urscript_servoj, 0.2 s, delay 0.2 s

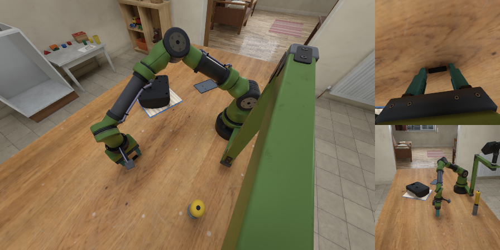R joints -20 56 49 85 -68 71 72, 320 379 22, 3 -1 -100, 19 98 0, 56. Camera 16 436 537, 29 -51 -81, -87 -49 0
servoj([-0.3495, 0.9700, 0.8506, 1.4863, -1.1822, 1.2437, 1.2555])
rq_move(104)

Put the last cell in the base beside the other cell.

servoj([-0.3503, 0.9711, 0.8494, 1.4834, -1.1830, 1.2437, 1.2546])
rq_move(118)
